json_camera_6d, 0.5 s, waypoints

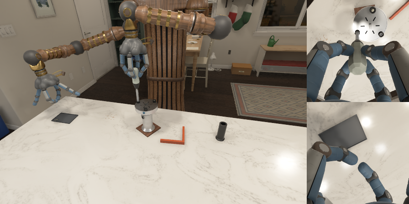R -611 -6 1035, 20 85 49, 9 48 -87, 8, tips 0 -14 163, 143 0 160, 0 14 163, -143 0 160. L -93 -146 843, 4 85 52, 98 6 -18, 27, tips 0 22 178, 23 -1 177, -1 -24 178, -23 0 177. Base. Camera 1434, -5 -85 -53
{"right": {"position": [-0.611, -0.006, 1.035], "rotation": [0.976, -0.218, -0.021, 0.089, 0.480, -0.873], "gripper": 0.008, "thumb": [0.000, -0.014, 0.163], "index": [0.143, 0.000, 0.160], "middle": [0.000, 0.014, 0.163], "ring": [-0.143, 0.000, 0.160]}, "left": {"position": [-0.093, -0.146, 0.843], "rotation": [0.187, -0.518, 0.835, 0.982, 0.062, -0.181], "gripper": 0.027, "thumb": [0.000, 0.022, 0.178], "index": [0.023, -0.001, 0.177], "middle": [-0.001, -0.024, 0.178], "ring": [-0.023, 0.000, 0.177]}, "base": [0.000, 0.000, 0.000]}

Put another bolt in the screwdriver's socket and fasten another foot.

{"right": {"position": [-0.675, 0.061, 1.084], "rotation": [0.983, -0.131, 0.129, 0.179, 0.518, -0.837], "gripper": 0.008, "thumb": [0.000, -0.013, 0.163], "index": [0.147, 0.000, 0.157], "middle": [0.000, 0.014, 0.163], "ring": [-0.147, 0.000, 0.156]}, "left": {"position": [-0.092, -0.140, 0.848], "rotation": [0.188, -0.521, 0.833, 0.981, 0.061, -0.184], "gripper": 0.012, "thumb": [-0.002, -0.001, 0.164], "index": [-0.007, 0.000, 0.157], "middle": [0.000, 0.008, 0.158], "ring": [0.008, 0.000, 0.158]}, "base": [0.000, 0.000, 0.000]}
